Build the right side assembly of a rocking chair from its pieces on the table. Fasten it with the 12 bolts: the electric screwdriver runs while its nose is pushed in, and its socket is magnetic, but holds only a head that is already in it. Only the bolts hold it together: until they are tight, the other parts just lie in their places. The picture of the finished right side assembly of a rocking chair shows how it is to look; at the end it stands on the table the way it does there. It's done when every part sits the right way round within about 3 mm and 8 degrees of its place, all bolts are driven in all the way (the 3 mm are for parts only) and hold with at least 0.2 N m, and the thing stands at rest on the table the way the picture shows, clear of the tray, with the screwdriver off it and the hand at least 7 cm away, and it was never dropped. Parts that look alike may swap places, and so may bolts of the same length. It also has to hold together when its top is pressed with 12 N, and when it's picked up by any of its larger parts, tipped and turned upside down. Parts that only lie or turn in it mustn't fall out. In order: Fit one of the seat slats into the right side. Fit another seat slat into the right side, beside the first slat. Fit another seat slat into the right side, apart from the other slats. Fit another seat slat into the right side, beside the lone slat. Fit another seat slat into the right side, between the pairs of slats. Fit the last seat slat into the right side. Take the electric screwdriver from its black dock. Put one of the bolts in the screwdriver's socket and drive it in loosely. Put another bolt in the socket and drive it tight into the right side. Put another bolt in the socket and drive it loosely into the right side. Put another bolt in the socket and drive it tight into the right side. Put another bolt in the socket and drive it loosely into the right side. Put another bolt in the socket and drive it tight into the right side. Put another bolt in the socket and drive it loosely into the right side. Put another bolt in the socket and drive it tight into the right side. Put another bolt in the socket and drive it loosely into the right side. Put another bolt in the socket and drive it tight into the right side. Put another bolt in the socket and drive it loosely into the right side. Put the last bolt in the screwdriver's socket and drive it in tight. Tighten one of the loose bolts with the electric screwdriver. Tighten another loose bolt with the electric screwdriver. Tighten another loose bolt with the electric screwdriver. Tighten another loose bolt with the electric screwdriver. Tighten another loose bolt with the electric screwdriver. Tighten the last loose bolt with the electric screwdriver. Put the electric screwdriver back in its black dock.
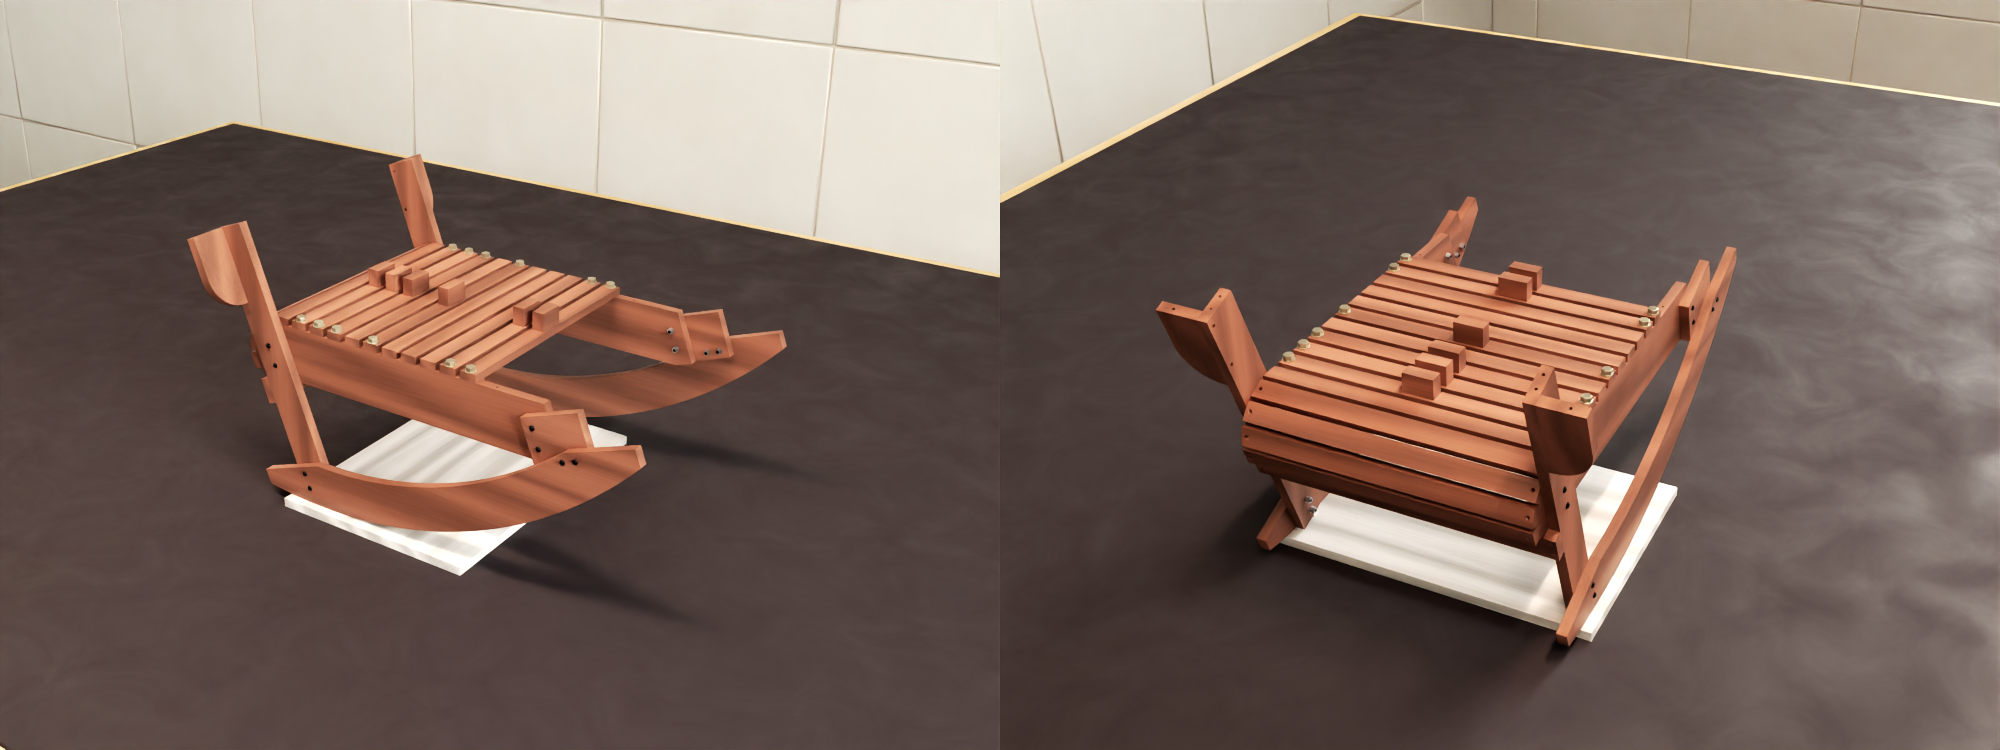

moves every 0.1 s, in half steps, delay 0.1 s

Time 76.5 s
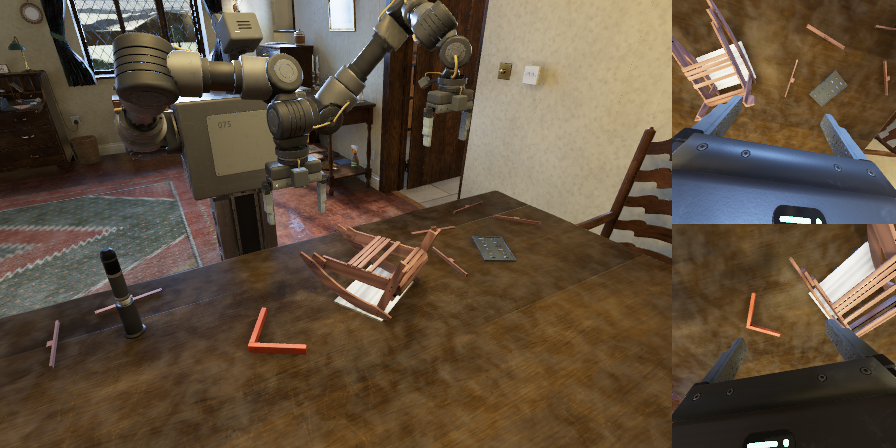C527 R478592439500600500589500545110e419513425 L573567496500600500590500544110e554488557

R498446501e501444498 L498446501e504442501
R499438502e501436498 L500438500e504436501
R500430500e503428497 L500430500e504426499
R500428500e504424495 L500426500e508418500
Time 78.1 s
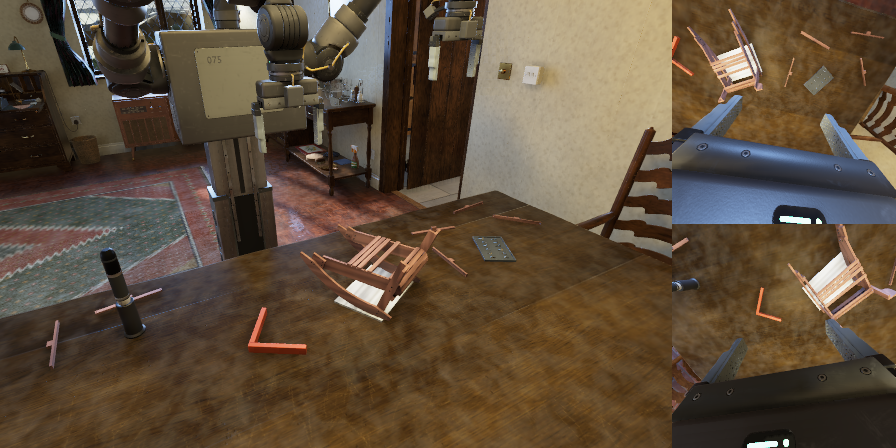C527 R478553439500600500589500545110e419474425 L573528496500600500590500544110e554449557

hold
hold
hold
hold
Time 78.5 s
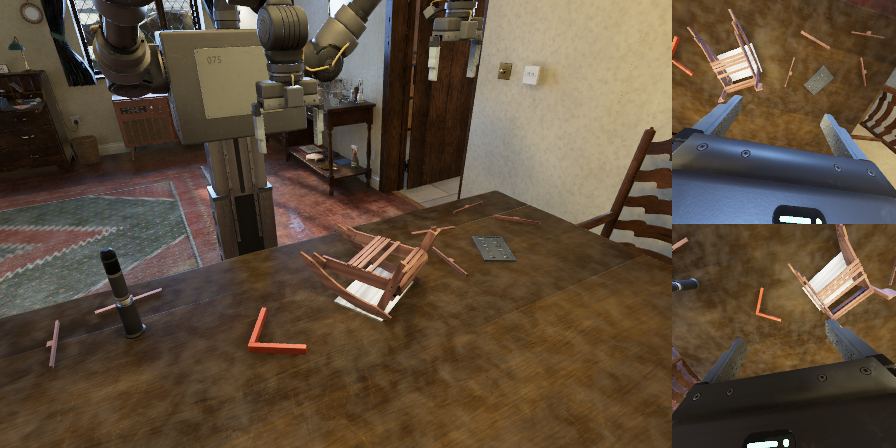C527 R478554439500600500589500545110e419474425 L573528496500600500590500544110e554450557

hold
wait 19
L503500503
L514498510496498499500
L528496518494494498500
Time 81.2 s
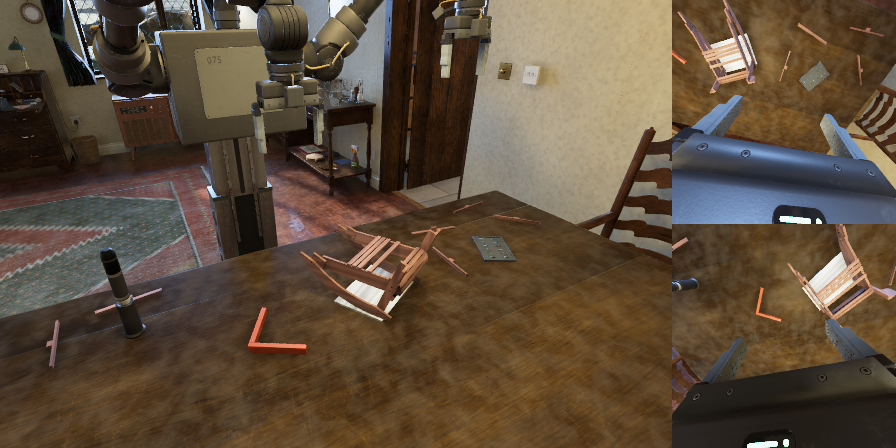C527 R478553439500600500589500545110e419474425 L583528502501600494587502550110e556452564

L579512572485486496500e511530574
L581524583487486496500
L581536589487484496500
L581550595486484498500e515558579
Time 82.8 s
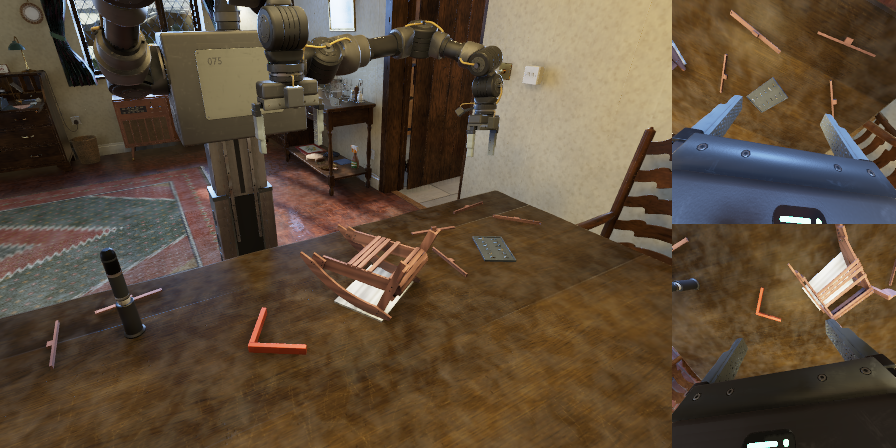C527 R478554439500600500589500545110e419474425 L621600554497598479581515557110e573510601

L494588484513524499500
L496576484513524497500
L502562480514524496500
L505548483512522495500e516530459
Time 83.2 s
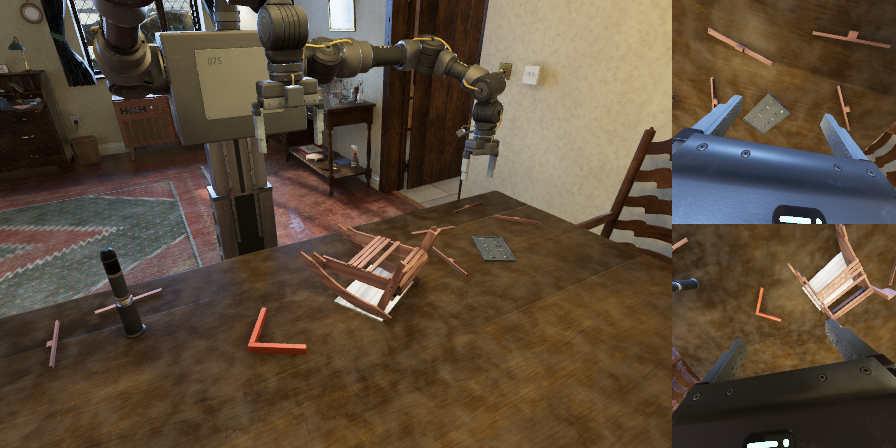C527 R478553439500600500590500545110e419474425 L621618551495599488589510544110e578521592

L507536483512522495500
L508526486510518494500e512510464
Re499506502 L508522486510516494500
L511512489508512494500e509500476
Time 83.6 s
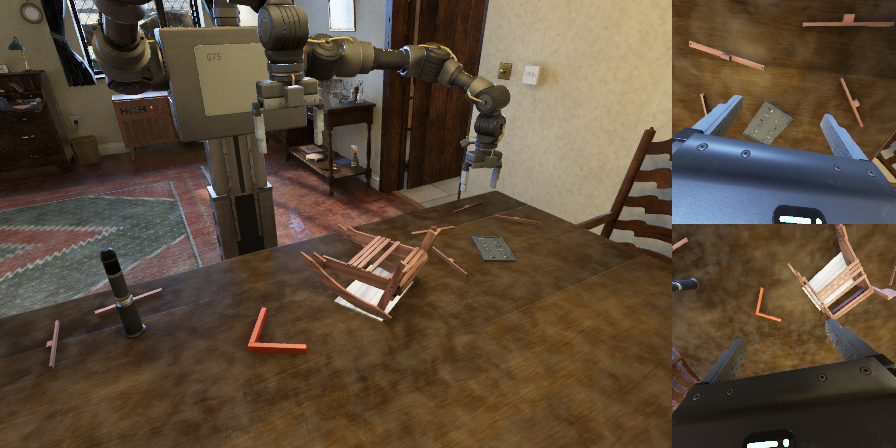C527 R478553439500600500589500545110e419473425 L622625547497600496595504531110e581527584

L505510495507510496500
L508498494503506497500
hold
L500500500
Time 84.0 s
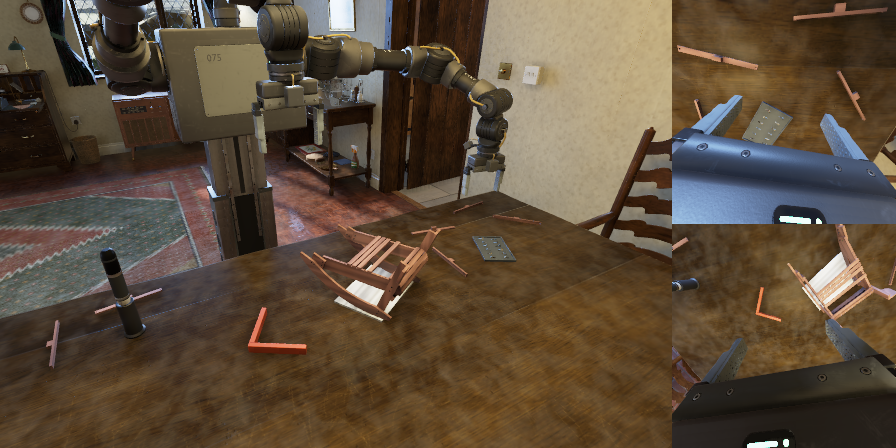C527 R478553439500600500589500545110e419474425 L624627546500600500597500525110e582527580

hold
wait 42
R491506495500506500500 L500490500
R476516491500514500500e478494490 L498474501
R453532481500526500500e459488484 L482480499
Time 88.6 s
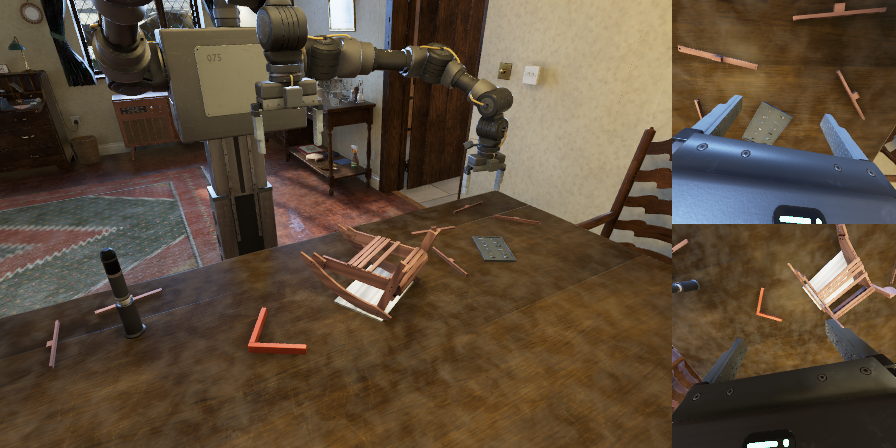C527 R477554438500600500591500542110e419474424 L624626546500600500597500525110e582527580

R431546472500540500460e443486480 L456506494
R417556469500550500460e434500467 L430532491
R413558469500552500460 L415548493500500500460
R412560467500554500500 L408558493500500500460
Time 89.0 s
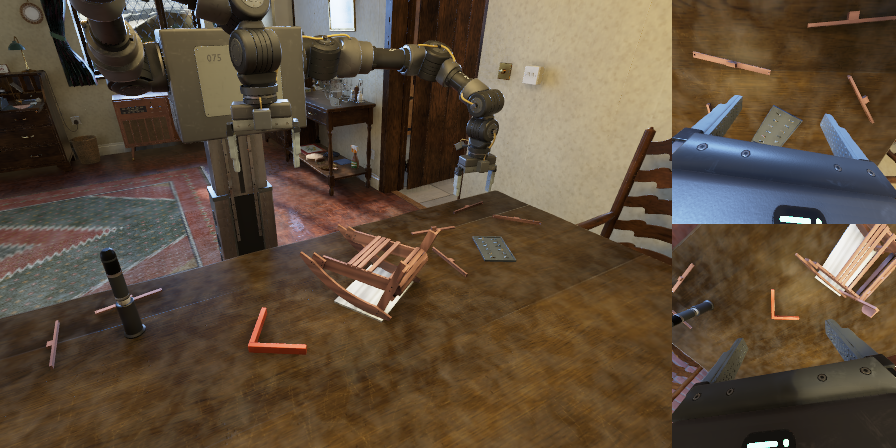C527 R463564433500600500599500514102e409472420 L614628545500600500597500525110e581526584

R412560465500554500460 L407562491500500500460
R408558464500556500460 L407564491499500502460
R408552464500554500460 L408560489498500501460
R407544461500554500470e414532474 L423560493498500499472
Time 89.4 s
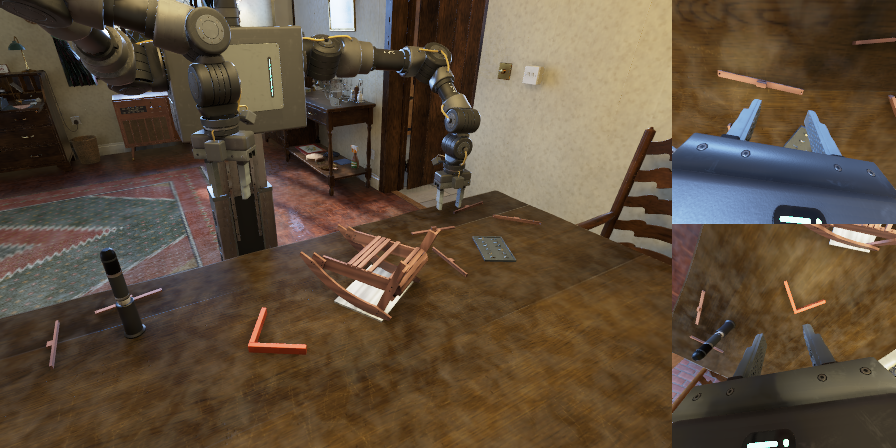C527 R445576426500600500597500475045e393481410 L595641543500600501597500525054e581528585

R407540460500554500500 L447562496
R408536458500556500500 L473558499
R406532457499556502500 L492546500
R403526454499554502500 L500528500
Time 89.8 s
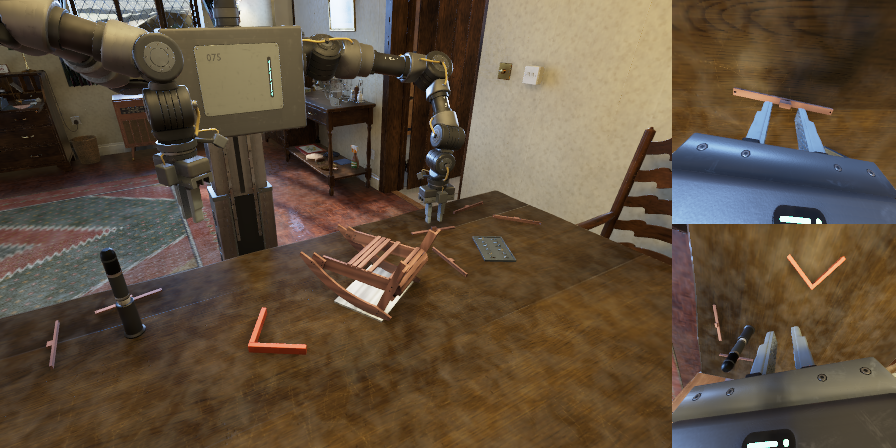C527 R428583419500600500583500444022e374488406 L585652543500600500597500525034e581534581

R401520452500554500500e396520508
R401520454500554500500
R402526458500554500500
R403536462499556502500
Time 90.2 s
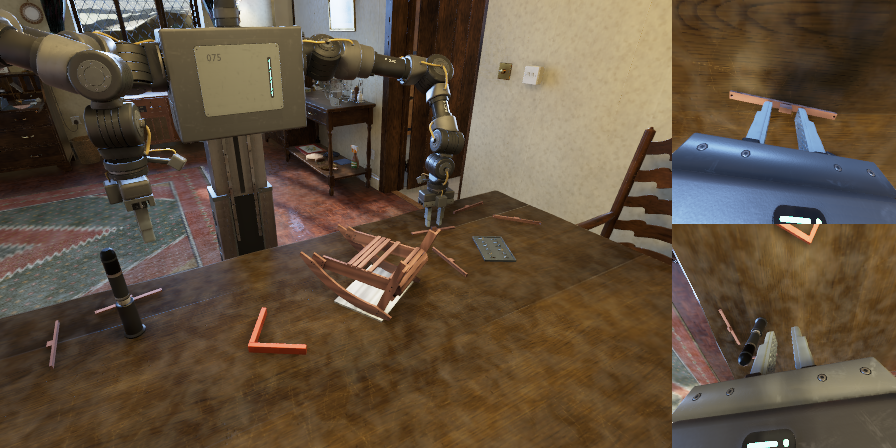C527 R408588409500600500555500416022e353494407 L585656542500600500597500525034e581536579

R403544467499558502500
R408550472498558501500
R410558479498558499500e426542527
R413566486500558500500
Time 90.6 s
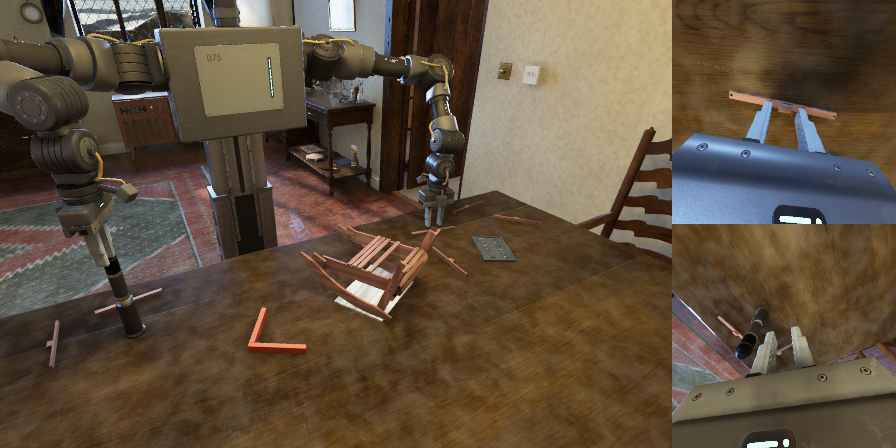C527 R388597402500600500517500401022e334502411 L585656542500600500597500525034e581536579

R413574492500556500500e433560533
R417580500500556500500
R423580501498554499500e442566538
R427578502498554501500 Le502494494
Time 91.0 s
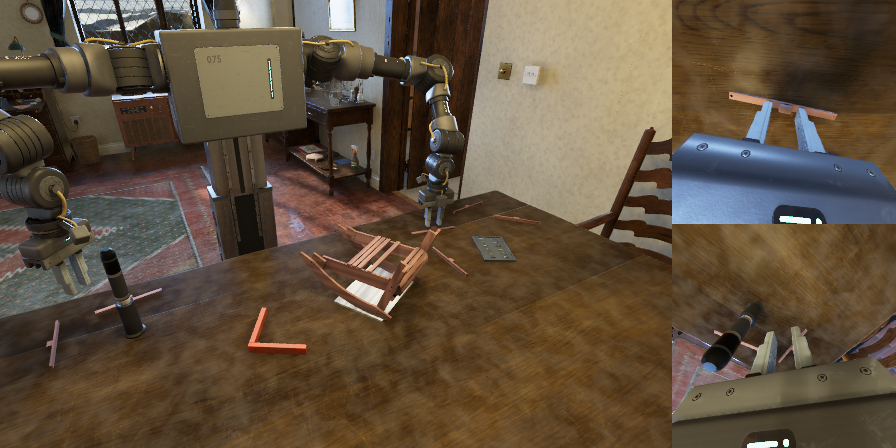C527 R369614401500600501472501404022e321514418 L585656543500600500597500525034e581536580

R429580503499554502500e463546529
R429578503500554500500 L502500499e501494490
R426580506500554500500e466542532
R429576503498554499500
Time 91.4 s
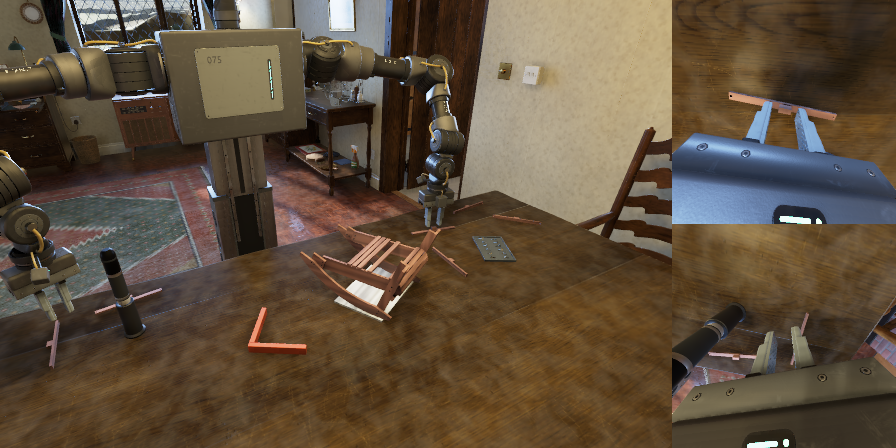C527 R354630401499600501437500422022e313523424 L585655542500600500597500525034e581536579

R428586507498552499500
R443580503498542499500
R462576502498528499500
R483562501498514499500
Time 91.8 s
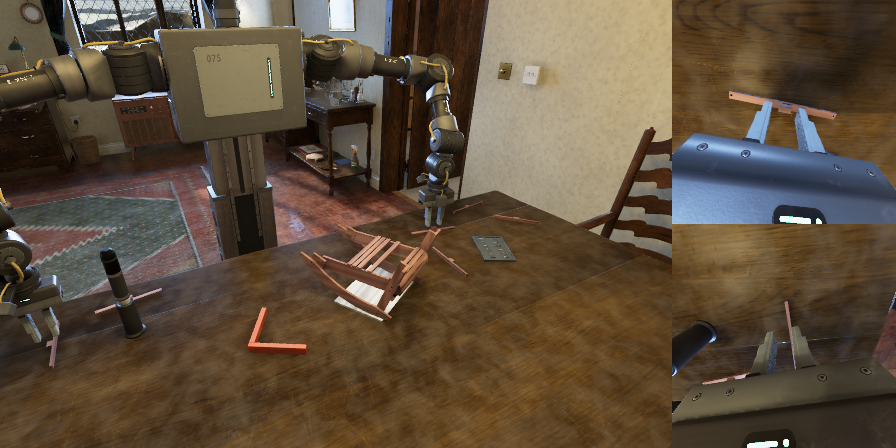C527 R341646402499600501416500445022e309530428 L585656543500600500597500525034e581536579

R493548502500506500500
R502528501
R502512501
hold
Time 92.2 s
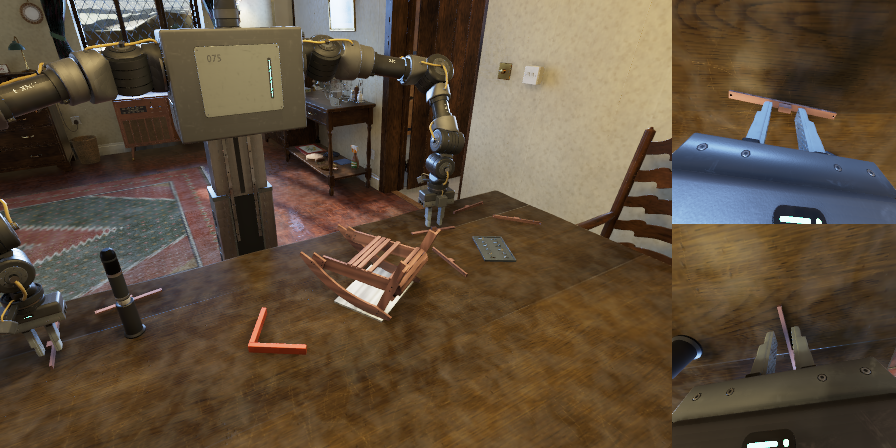C527 R339656402500600501413500451022e312536426 L585656542500600500597500525034e581536579

hold
hold
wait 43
L500506500501500502500
L501512498
